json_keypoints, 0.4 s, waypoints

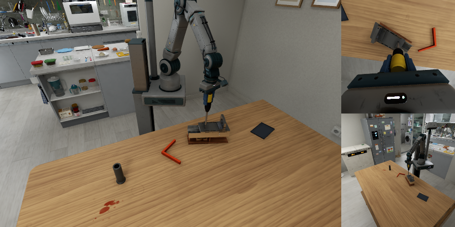R 285 -329 295, 1 0 -100, -76 -65 0, 34. Base. Camera 133 -1153 811, -5 81 -59, 100 5 -2
{"arm": {"points": [284.6, -328.8, 414.9, 305.9, -311.2, 295.0, 264.9, -346.7, 294.8]}, "base": [0.0, 0.0, 0.000]}

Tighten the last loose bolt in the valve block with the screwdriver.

{"arm": {"points": [284.9, -328.5, 411.2, 302.4, -314.5, 291.3, 268.4, -342.8, 291.2]}, "base": [0.0, 0.0, 0.001]}
